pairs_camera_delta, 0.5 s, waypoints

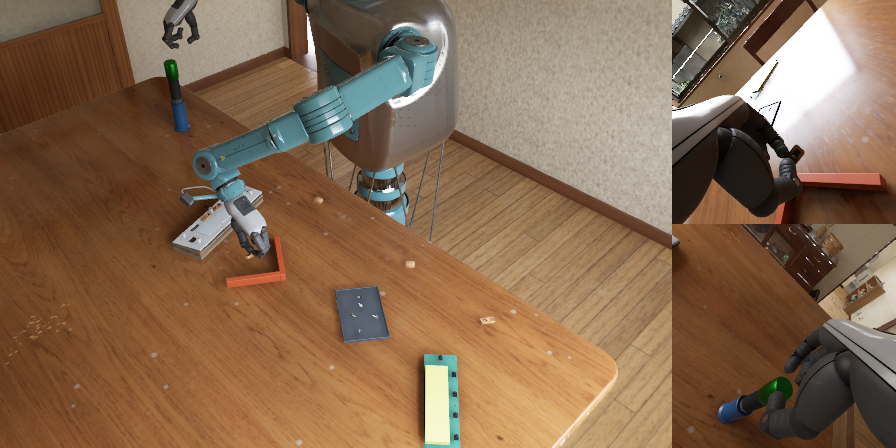R -423 -492 1809, 2 77 64, -73 45 -51, 15, tips 17 26 107, 17 68 108, 6 43 74. L -175 68 1421, 11 82 56, -71 -33 62, 0, tips 18 -36 106, 19 -54 107, 6 -44 66. Base. Camera 1044, -1 -77 -64

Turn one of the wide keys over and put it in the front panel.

R: position x=+0 y=+0 z=+0 grip=+1 thumb thumb_x=+0 thumb_y=+0 thumb_z=+0 index index_x=+0 index_y=+1 index_z=+0 middle middle_x=+0 middle_y=+0 middle_z=+0 | L: position x=+0 y=+0 z=+0 thumb thumb_x=+0 thumb_y=-3 thumb_z=-2 index index_x=+0 index_y=+2 index_z=-1 middle middle_x=+0 middle_y=+0 middle_z=+0 | base forward=+1 left=-29 turn_left=+1.0
